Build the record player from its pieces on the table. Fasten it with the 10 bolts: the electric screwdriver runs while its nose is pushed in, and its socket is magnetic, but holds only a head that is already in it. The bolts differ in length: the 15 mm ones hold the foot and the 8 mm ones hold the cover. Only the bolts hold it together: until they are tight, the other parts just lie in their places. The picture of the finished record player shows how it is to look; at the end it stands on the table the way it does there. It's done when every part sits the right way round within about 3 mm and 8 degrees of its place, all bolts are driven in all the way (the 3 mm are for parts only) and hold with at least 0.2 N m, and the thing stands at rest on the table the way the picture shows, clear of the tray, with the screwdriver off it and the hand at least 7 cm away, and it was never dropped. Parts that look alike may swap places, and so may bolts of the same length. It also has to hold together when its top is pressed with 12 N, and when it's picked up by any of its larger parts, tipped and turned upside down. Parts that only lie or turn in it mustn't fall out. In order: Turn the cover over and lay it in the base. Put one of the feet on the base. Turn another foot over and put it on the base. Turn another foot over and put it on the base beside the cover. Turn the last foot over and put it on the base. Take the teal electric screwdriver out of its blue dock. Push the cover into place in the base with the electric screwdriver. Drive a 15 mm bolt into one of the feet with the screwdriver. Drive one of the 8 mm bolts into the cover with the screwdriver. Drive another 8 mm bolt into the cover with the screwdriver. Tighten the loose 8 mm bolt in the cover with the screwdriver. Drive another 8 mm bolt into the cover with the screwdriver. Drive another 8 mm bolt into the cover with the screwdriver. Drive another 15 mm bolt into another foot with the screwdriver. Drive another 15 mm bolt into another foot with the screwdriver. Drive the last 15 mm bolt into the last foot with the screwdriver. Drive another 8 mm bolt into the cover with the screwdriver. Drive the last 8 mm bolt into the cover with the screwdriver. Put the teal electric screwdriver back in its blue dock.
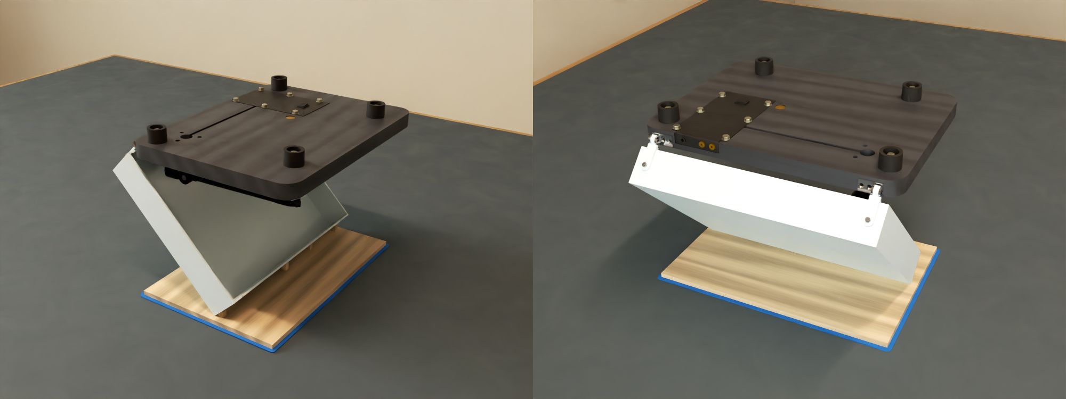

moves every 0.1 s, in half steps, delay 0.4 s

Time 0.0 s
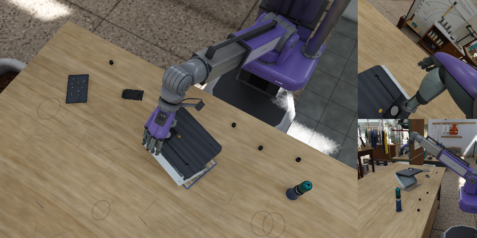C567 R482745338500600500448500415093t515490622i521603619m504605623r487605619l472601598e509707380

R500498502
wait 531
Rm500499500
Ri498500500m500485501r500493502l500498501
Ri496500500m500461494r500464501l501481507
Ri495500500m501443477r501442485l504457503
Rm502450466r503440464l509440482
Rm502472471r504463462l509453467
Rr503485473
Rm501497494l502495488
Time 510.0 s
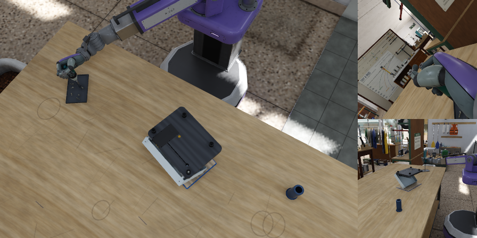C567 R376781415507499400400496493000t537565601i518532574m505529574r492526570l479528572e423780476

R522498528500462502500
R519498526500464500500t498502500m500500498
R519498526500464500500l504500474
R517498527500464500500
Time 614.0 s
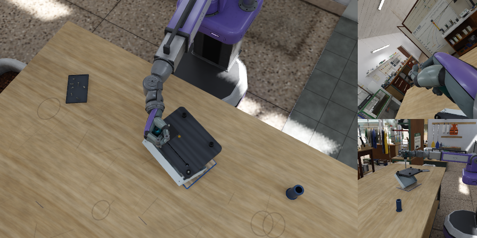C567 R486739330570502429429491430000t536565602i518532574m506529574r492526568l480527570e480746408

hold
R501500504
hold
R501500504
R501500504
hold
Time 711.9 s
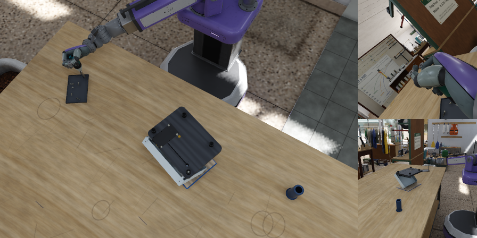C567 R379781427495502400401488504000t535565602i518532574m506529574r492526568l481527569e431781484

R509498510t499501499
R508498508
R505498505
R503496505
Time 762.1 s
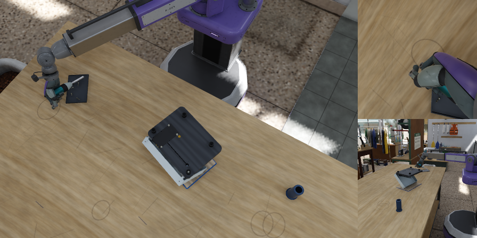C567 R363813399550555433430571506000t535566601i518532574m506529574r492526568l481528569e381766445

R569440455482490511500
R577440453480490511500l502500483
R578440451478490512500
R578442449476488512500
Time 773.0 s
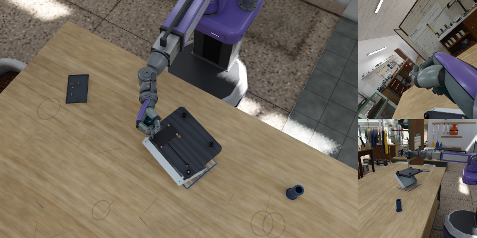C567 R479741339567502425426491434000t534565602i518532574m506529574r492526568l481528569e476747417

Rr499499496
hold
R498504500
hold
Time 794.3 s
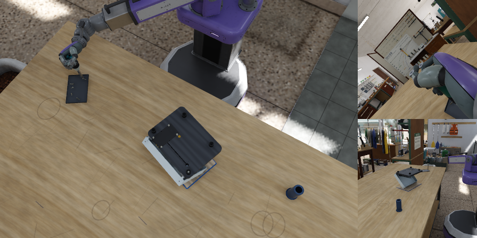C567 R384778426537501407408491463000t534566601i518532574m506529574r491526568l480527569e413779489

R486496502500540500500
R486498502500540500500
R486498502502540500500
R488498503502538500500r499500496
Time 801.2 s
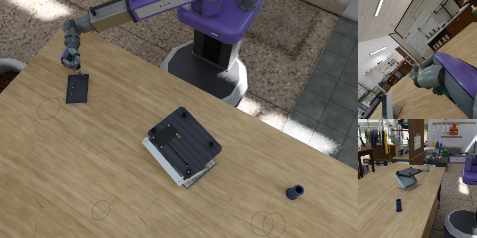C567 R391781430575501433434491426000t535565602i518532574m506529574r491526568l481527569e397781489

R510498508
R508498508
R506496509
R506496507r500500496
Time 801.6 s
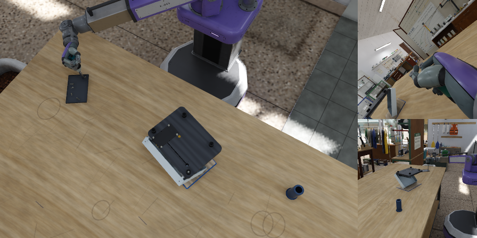C567 R392781431579501438439490422000t534565601i518532574m506529574r491526568l481527569e393782489

Rt499502499
R502492501
R500488500
R500488498502500500500
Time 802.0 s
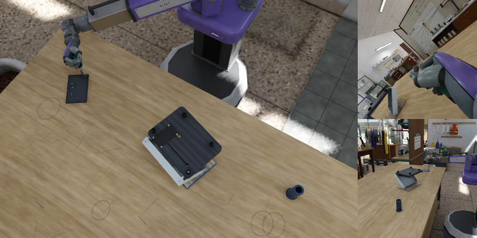C567 R393781433579501438439490422000t534565602i518532574m506529574r491526568l480527569e395781490

R498494492504502501500
R493498481510506499500
R488500470517510496500
R481504459525516494500
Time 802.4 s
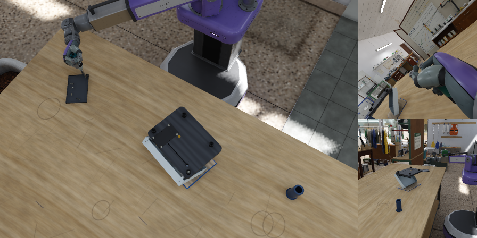C567 R393780433579500438438490422000t534565602i518532574m506529574r491526568l480527569e395781491

R477508452530520494500
R473514451533524493500t498502499
R473518451533524492500
R472520454533524492500
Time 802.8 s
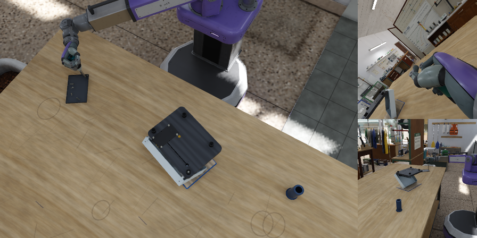C567 R391780428576503435435498424000t535565602i518532574m506529574r491526568l480527569e395778488

R470522454535524493500
R468524457535524493500
R467526461535524493500
R467528467535524493500
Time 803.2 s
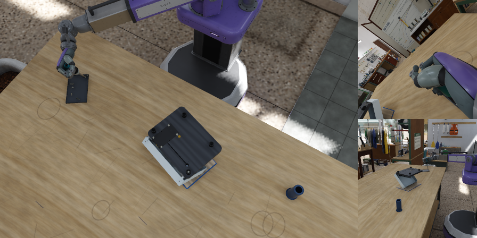C567 R385784418566514426425518436000t534565602i518532574m506529574r491526568l480527569e397773482

R467534469535524493500
R466538472535524493500r501500497
R465542476535522493500
R466542480535522491500
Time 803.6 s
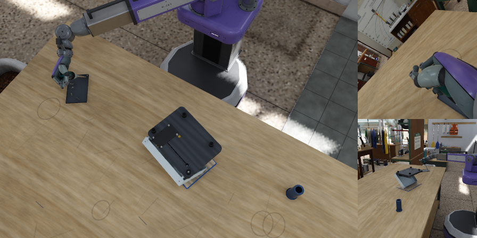C567 R378790410556528422418535454000t534565602i518532574m506529574r491526568l480527569e397768473

R466544482535524491500
R467542486535524493500r500500496
R466542490535522493500
R466542494535522493500r499500496
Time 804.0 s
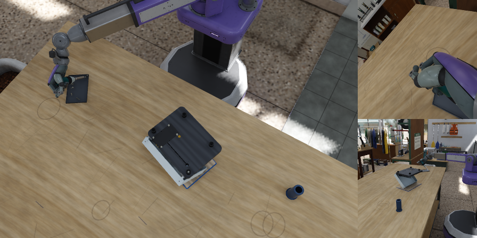C567 R371799404546543422416548477000t534565602i518532574m506529574r492526568l481527569e396765463

R467542498535522491500
R471540501531520492500
R476536504528516495500
R486522503520510497500
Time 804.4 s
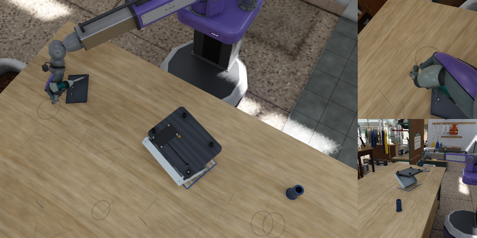C567 R363809401538557427417556501000t534565602i518532574m506529574r492526568l481527569e392765453

R494510501512506497500
hold
hold
hold
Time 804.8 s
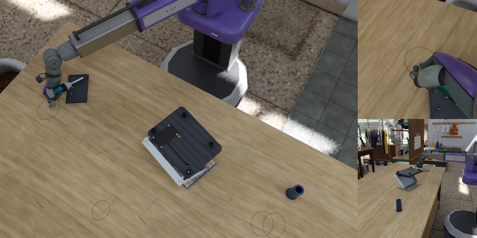C567 R357818402532568434422558522000t534565602i518532574m506529574r492526568l481527569e388767444

hold
hold
hold
hold
hold
hold
Rt499502499
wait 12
Rt499502499
hold
hold
hold
R508496500497494497500
R516494498493488489500
R524494496489484482500r500500496
R526492495487480481500
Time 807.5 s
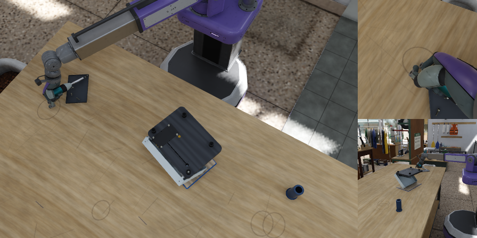C567 R357819402531570435423558525000t535565602i518532574m506529574r492526568l481527569e387767442

R526492497487480481500t499502498
R522490498488482485500
R515494500493490489500
R509498502t499502499
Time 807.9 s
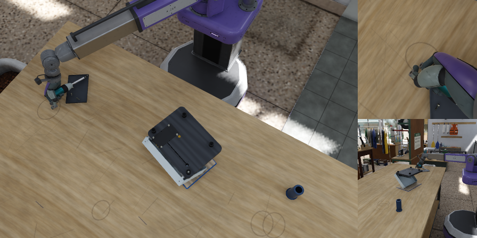C567 R361818401542563434426565515000t535565602i518532574m506529574r492526568l481527569e385767444

R503500505
R504500507t499501500
R504498507t499501501
Rt499500501
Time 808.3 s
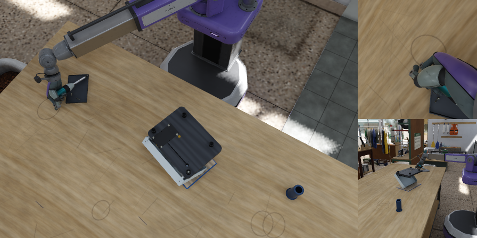C567 R365817400553553435431572503000t535566601i518532574m506529574r492526568l481527569e382769446

R501498506506502507500
R499502504509506512500
R497502505513508517500
R495504505513510519500
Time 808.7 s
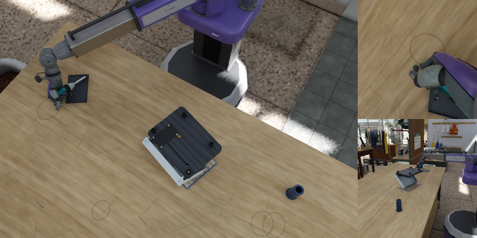C567 R365818401554553435431573503000t535565602i518532574m506529574r492526568l481527569e382769447

R495504505513512519500
R495504505515512519500t498501499
R495504505516512523500
R493502506516512523500
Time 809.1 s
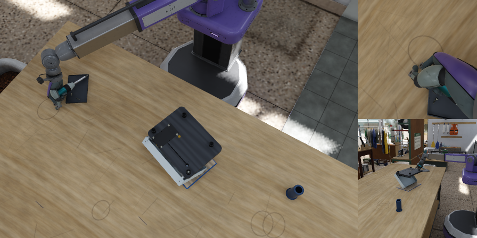C567 R364819401547562437426567509000t535565602i518532574m506529574r492526568l481527569e384768445

R499498504506506509500
R506494500493498489500
R512492499484490477500t498502499
R513490501482490478500
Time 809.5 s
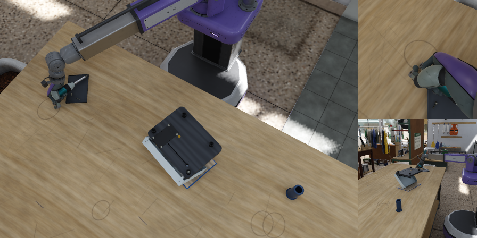C567 R362821402534573441419554521000t535565602i518532574m506529574r492526568l481527569e390768442

R505494503494498491500
R497498505507506511500
R491502506516512523500
R491502506517512527500
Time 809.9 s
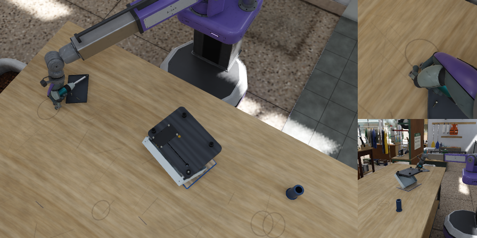C567 R363820402541568439422561515000t535565602i518532574m506529574r492526568l481527569e389768442

R497496503507506511500
R506492500494496491500t499501500
R510486499484490477500t499500500
R512484499481488474500
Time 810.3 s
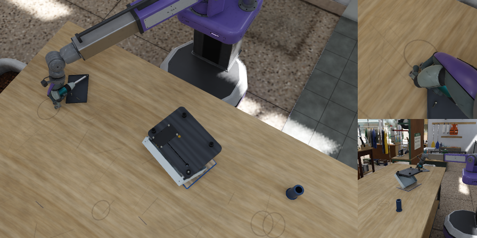C567 R362820402534573441419555521000t535565602i518532574m506529574r492526568l481527569e390768442

R512484499481488474500
R512486499481488476500t499501500
R505492503494496491500
R498498507509504510500
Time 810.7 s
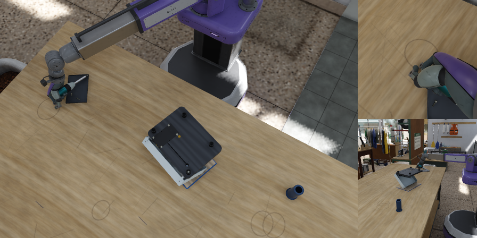C567 R364819402540568438422561516000t535565602i518532574m506529574r492526568l481527569e390767443

R494502508518512522500t499502499
R489504507519514526500l502500483
R489504507522514528500
R491504506519514526500t498502499
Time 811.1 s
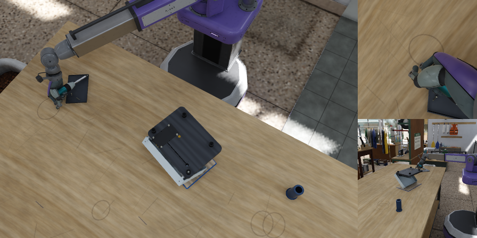C567 R365817402550558436429570507000t535564602i518532574m506529574r492526568l481527569e384768447

R499500502507506511500
R504496501494496491500
R510492499486490477500t498502499r499501497
R510490499483490475500
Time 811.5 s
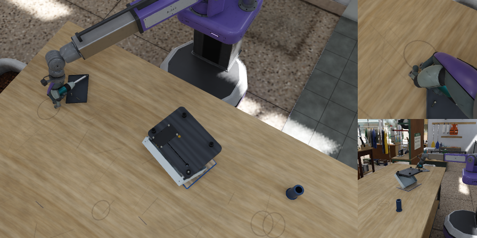C567 R363820403534573441419555521000t535565602i518532574m506529574r492526568l481528569e390767443

R504492501494496493500
R497498505507504511500
R495498503510506514500
R496496501506504507500t498502499r500500496
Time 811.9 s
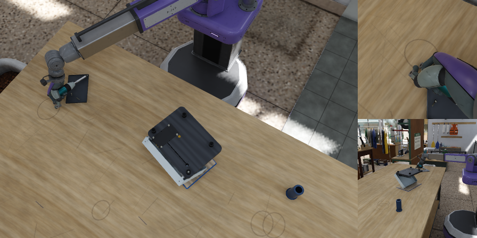C567 R364819402541568438422561516000t535565602i518532574m506529574r492526568l481528569e390767443

R497492497
R494488493
R491484488t498503499
R490484486
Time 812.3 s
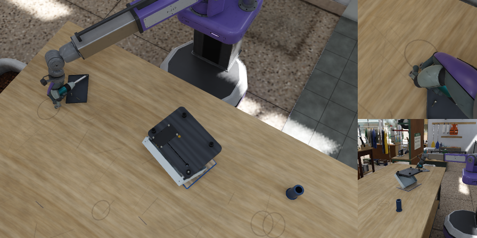C567 R363819402538570439421558518000t535565602i518532574m506529574r491526568l481528569e390767443

R493486489
R497490495
R498494499l501500484
Rr500499496
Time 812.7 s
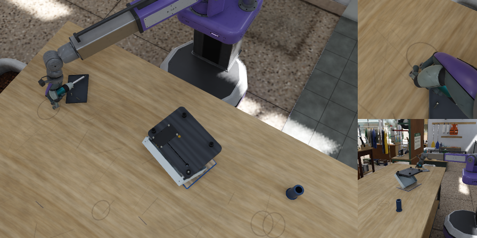C567 R361817400537570439420558518000t535565602i518532574m506529574r492526568l481528569e389766442

R500496502
Rt499500499
hold
Rl502500483
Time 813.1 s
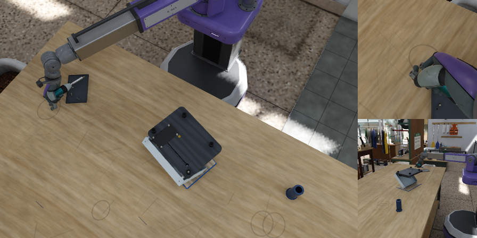C567 R360816399537570439420558518000t535566602i518532574m506529574r492526568l481528569e388765440

hold
hold
Rt499502500
Rr500500497
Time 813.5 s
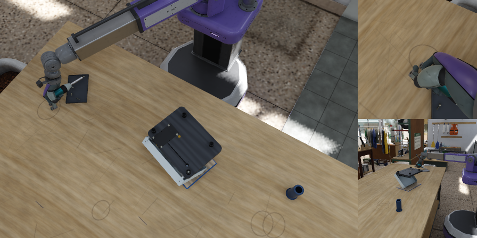C567 R360816399537570439420558518000t535565602i518532574m506529574r492526568l480527569e387765440

Rt498502500
Rt498502499
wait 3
Rr499501496
hold
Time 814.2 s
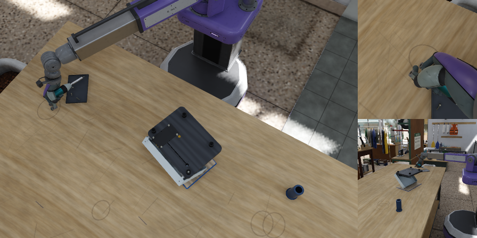C567 R360816399537570439420558518000t535565602i518532574m506529574r491526568l481528569e387765440

hold
hold
Rt499501499
hold
Rr500500496
hold
Rt499501500
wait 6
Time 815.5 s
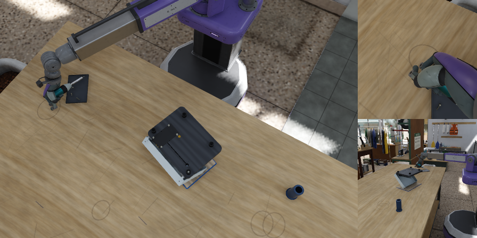C567 R360816399537570439420558518000t535565602i518532574m506529574r491526568l481528569e387765440

Rt498502499
hold
hold
Rl502499483
Rr500499496
Rt498502499
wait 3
Rt498503498
hold
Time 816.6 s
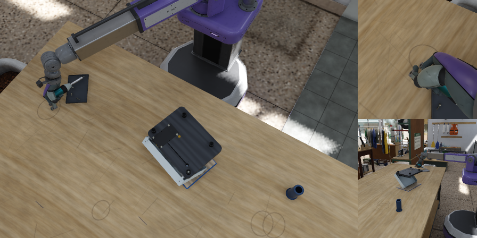C567 R360816399537570439420558518000t535565602i518532574m506529574r492526568l481527569e387765440

R502494501r500500497
R502490501
R509482496500498502500t498502499
R518476491499496504500
R531468484495492505500
R544462476494490508500r500501496
R558454469492486508500
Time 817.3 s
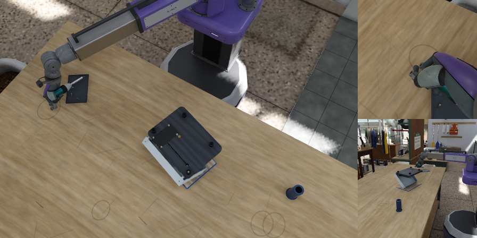C567 R361816399537570439420558518000t535566601i518532574m506529574r492526568l481527569e388764440

R573448463490484511500
R582448456486482512500
R588450450485480512500
R588450450485480512500
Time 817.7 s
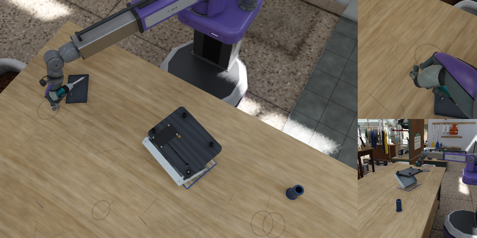C567 R366811396537570439418555513000t534566601i518532574m506529574r492526568l481527569e393761439

R585448453485482512500t498502500
R585448453484482510500
R588448455484482508500
R588446457484482508500
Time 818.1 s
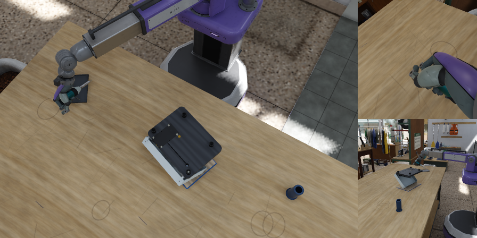C567 R382801386539567437413548497000t534566601i518532574m506529574r492526568l481527569e408755436

R590442456483482506500r500500496
R588440457483482506500t498502498
R588438457483482506500
R586442457483482506500
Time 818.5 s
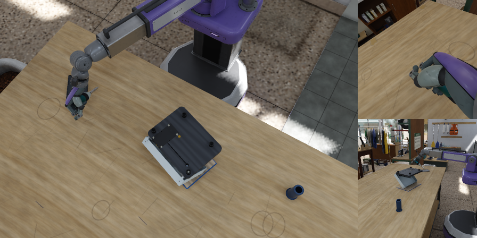C567 R399791376542563435410540481000t535565602i518532574m506529574r492526568l481527569e423751433

R586444457485482506500
R586442457483482506500
R589440459483480506500
R589442459483480506500
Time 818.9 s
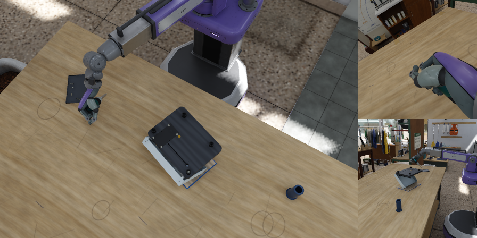C567 R417780367547558433412532466000t534565602i518532574m506529574r492526568l481527569e436746430

R587440461483480506500
R586442464482480509500
R586444465482480509500
R588442465482480509500
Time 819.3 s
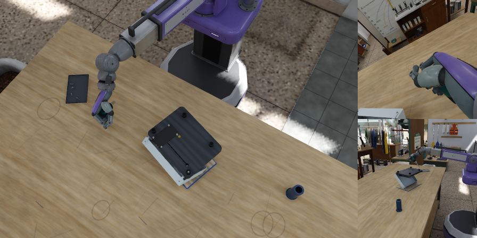C567 R435769357553552433415523452000t534566601i518532574m506529574r492526568l481527569e448741426

R589442467482480509500l502500482
R589442469482480509500t498501500r499499497
R588444473481482507500
R593448476481482505500
